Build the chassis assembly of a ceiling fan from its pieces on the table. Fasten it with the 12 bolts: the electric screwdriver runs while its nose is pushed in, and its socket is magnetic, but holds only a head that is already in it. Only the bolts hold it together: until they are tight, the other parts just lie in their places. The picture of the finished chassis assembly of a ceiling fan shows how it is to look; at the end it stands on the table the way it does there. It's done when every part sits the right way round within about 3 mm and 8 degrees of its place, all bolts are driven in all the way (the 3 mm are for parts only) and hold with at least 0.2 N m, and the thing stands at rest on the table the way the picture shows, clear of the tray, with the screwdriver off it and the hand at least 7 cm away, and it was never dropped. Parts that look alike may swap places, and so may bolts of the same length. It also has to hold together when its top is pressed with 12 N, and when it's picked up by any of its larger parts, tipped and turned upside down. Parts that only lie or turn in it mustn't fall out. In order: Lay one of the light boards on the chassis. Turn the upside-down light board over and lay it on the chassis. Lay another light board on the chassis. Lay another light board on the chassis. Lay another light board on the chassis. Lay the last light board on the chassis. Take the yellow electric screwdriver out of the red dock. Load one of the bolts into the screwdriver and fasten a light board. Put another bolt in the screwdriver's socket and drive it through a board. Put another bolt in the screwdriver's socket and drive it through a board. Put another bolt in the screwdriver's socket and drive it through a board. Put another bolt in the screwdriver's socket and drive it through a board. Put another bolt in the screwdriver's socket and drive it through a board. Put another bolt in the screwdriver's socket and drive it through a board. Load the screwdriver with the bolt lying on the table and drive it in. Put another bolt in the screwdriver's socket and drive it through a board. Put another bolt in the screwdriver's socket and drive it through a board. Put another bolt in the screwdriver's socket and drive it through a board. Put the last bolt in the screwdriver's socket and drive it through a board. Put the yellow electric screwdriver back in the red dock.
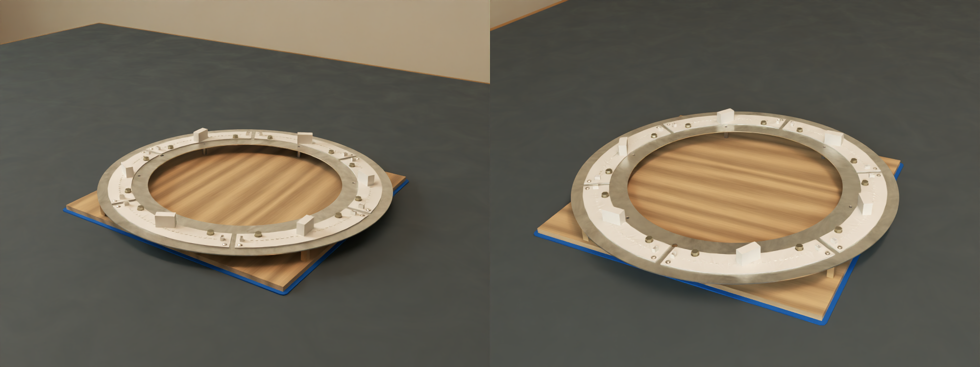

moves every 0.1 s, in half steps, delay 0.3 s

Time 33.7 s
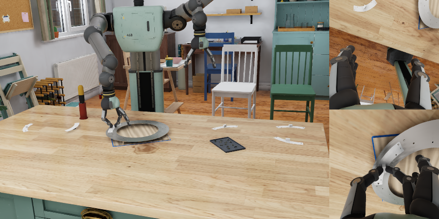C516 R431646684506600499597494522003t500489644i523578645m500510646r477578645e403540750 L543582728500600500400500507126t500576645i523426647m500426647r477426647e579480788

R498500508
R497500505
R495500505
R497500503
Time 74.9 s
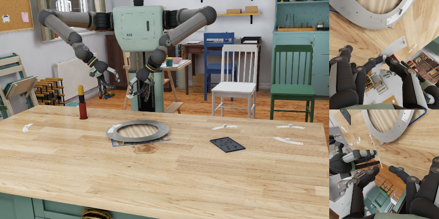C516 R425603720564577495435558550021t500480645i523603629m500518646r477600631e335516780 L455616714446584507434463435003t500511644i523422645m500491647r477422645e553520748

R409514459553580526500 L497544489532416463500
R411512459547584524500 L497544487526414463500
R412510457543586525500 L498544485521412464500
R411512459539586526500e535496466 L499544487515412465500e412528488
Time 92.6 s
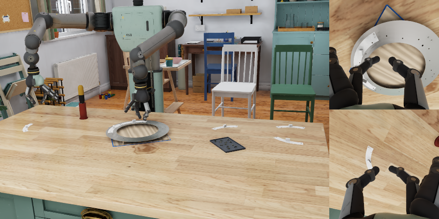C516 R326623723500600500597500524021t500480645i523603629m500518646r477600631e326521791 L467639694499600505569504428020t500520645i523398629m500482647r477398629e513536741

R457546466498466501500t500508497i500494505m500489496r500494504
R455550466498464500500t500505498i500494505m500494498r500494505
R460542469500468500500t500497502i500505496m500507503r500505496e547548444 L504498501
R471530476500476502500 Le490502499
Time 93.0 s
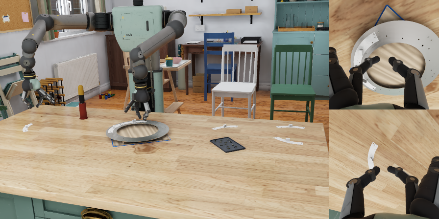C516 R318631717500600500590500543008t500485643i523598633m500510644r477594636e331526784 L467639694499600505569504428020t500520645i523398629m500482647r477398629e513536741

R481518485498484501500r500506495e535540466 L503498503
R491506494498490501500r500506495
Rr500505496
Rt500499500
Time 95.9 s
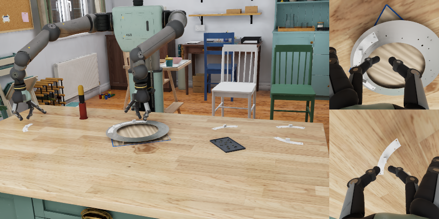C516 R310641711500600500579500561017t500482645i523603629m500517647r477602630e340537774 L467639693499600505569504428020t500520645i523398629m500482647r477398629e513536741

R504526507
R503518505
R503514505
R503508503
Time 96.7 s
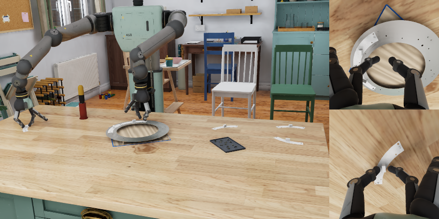C516 R310651712500600500580500560017t500482645i523603629m500517647r477602630e343543773 L467639693499600505569504428020t500520645i523398629m500482647r477398629e513536741

Rt500502500m500498500
Rt500505500m500495500
hold
Rt500505500m500495500
Rt500505500m500495500
Rt500505500m500495500
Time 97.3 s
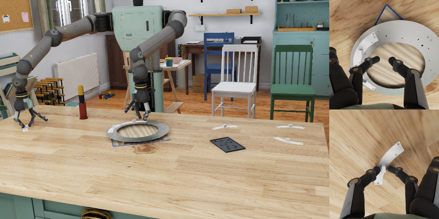C516 R310651713500600500580500560013t500484645i523603629m500514647r477602630e343543773 L467639693499600505569504428020t500520645i523398629m500482647r477398629e513536741

Rt500501500m500499500
Rt500503498i500499501m500494497
Rt500506497i500497503m500490495r500498502
Rt500509496i500493506m500487494r500494505
Ri500492506r500492507
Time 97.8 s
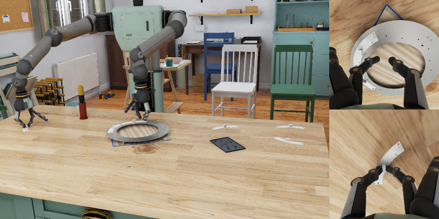C516 R310651713500600500580500560005t500488645i523603629m500510647r477602630e343543773 L467639693499600505569504428020t500520645i523398629m500482647r477398629e513536741

Ri500493506r500492506
Ri500494505r500493505
Ri500493504
Ri500495504r500499501
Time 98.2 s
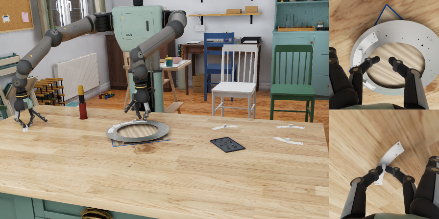C516 R310651713500600500580500560003t500489645i523595635m500509646r477596635e343543773 L467639693499600505569504428020t500520645i523398629m500482647r477398629e513536741

hold
hold
R503494503
R503488503
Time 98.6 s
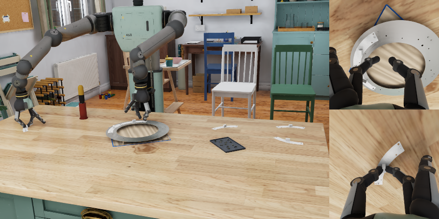C516 R310651713500600500580500560003t500489645i523587642m500509646r477587641e343543773 L467639693499600505569504428020t500520645i523398629m500482647r477398629e513536741

R503478503
R501468504
R503458505
R503454505
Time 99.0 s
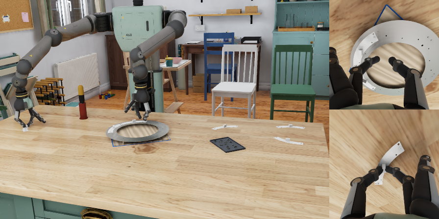C516 R310649712500600500580500560003t500489645i523587642m500509646r477589640e342542773 L467639693499600505569504428020t500520645i523398629m500482647r477398629e513536741

R503462503
R503476503
R503488503
hold
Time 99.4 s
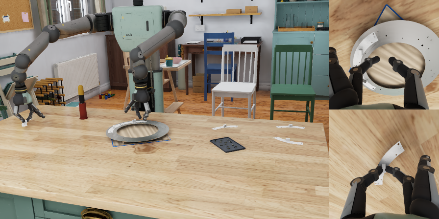C516 R310641713500600500580500560003t500489645i523587642m500509646r477589640e339536775 L467639694499600505569504428020t500520645i523398629m500482647r477398629e513536741

hold
hold
hold
hold
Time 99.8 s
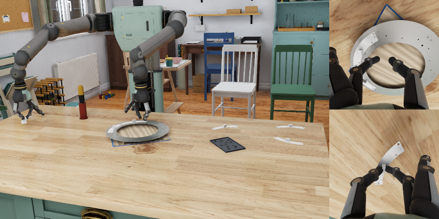C516 R310640712500600500580500560003t500489645i523587642m500509646r477589640e338535775 L467639693499600505569504428020t500520645i523398629m500482647r477398629e513536741

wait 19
R503496505
R497496512500492500500
R490496522500480500500
R485496533500468500500
R481496541500460500500e474498529
R480496538500462500500
R484496529500470500500
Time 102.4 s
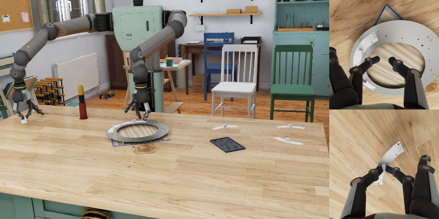C516 R308639716500600501571500570003t500489645i523587642m500509646r477589640e335534779 L467639693499600505569505428020t500520645i523398629m500482647r477398629e513536741

R494494515500482500500
R500498508
hold
hold
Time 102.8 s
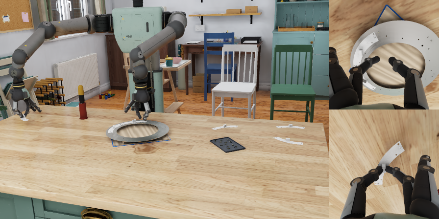C516 R304639722500600500554499584003t500489645i523587642m500509646r477589640e331533784 L467639693499600505569504428020t500520645i523398629m500482647r477398629e513536741

hold
hold
B502505502
B506516506
B510530511
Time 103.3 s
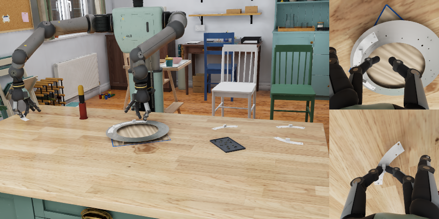C516 R304639722500600501553499585003t500489645i523587642m500509646r477589640e331533784 L467639693499600505569504428020t500520645i523398629m500482647r477398629e513536741

R511492499500500502500 B514543516
B516552520
R508494502 B518556522
B519557522
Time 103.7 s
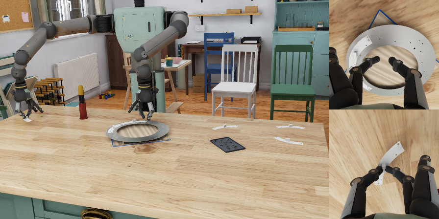C516 R319640713501600500551499586003t500489645i523587642m500509646r477589640e344532776 L482639689499600505571504430020t500520645i523398629m500482647r477398629e528536738

B518554520
B515548518
B513540516
B509528512
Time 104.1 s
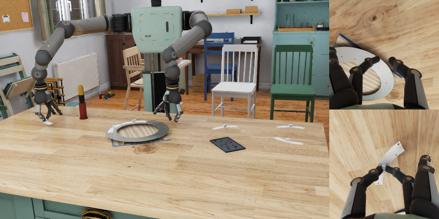C516 R349639696500600500546500589003t500489645i523587642m500509646r477589640e372533759 L513640682498600505575505434020t500520645i523398629m500482647r477398629e558536733

B505515506
B503507503
B506512505
B512525510
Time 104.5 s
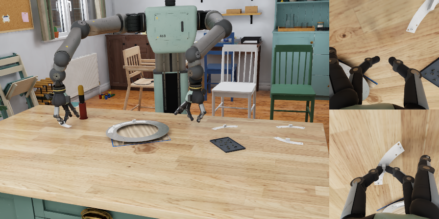C516 R372639686499600501542500591003t500489645i523587642m500509646r477589640e388533751 L536640678497600505578505437020t500520645i523398629m500482647r477398629e575536732

B518538515
B522547519
B525553521
B526556521
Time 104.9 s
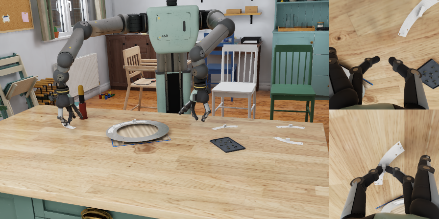C516 R379640681501600500540499592003t500489645i523587642m500509646r477589640e401532744 L544639677499600504579504439020t500520645i523398629m500482647r477398629e588536730

B525554520
B522548519
B519540517
B514530512
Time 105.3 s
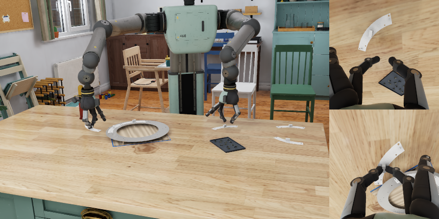C516 R415639663500600501534500594003t500489645i523587642m500509646r477589640e431533728 L580640670497600505583505444020t500520645i523398629m500482647r477398629e618536726

B508517507
hold
hold
hold
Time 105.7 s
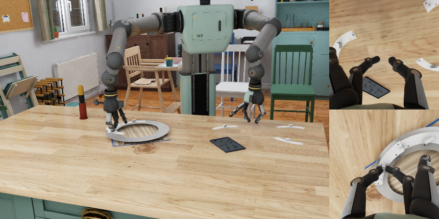C516 R439639653499600501530500595003t500489645i523587642m500509646r477589640e448533720 L604640666497600504585505448020t500520645i523398629m500482647r477398629e636536724

hold
hold
hold
hold
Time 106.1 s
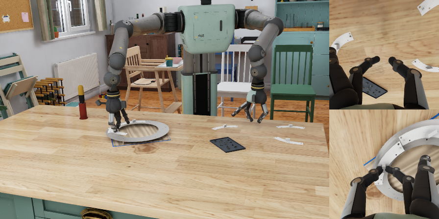C516 R438640653500600500530500595003t500489645i523587642m500509646r477589640e448533720 L602639667498600504585504448020t500520645i523398629m500482647r477398629e636536724

hold
hold
hold
hold
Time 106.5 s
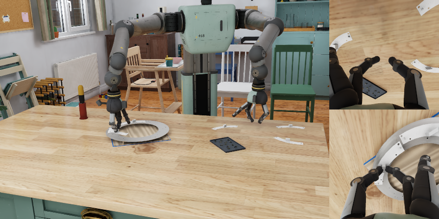C516 R440639652500600500530500595003t500489645i523587642m500509646r477589640e449533720 L604640667497600504585505448020t500520645i523398629m500482647r477398629e636536724

hold
hold
hold
hold
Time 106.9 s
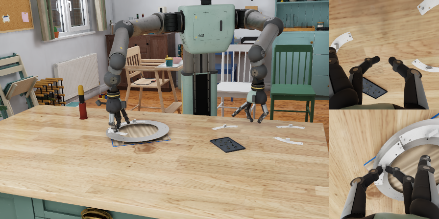C516 R439639653500600500530500595003t500489645i523587642m500509646r477589640e448533720 L603639667497600504585504448020t500520645i523398629m500482647r477398629e636536724

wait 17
R501500504
R499506504
R497512505
R496516507e510524494
R497518505
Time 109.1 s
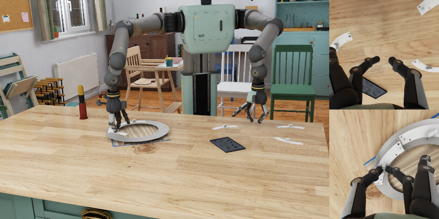C516 R439640653500600500530500595003t500489645i523587642m500509646r477589640e449533720 L603639667497600504585504448020t500520645i523398629m500482647r477398629e636536724

R499516506
R503510503
R501504502
hold
